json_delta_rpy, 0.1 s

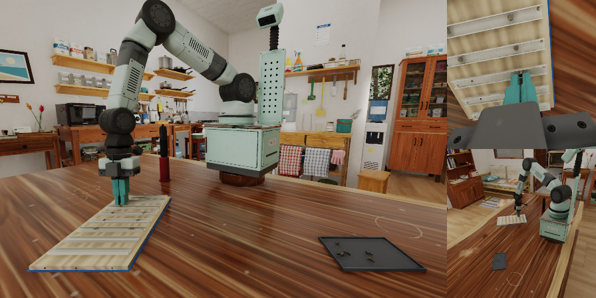R 449 -147 31, 4 2 -100, 57 -82 0, 5. Camera 739 405 270, -82 -55 -16, -56 83 1

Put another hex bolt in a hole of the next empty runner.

{"arm": {"position": {"x": -1.0, "y": -0.1, "z": -1.0}, "grip": 0.05}}
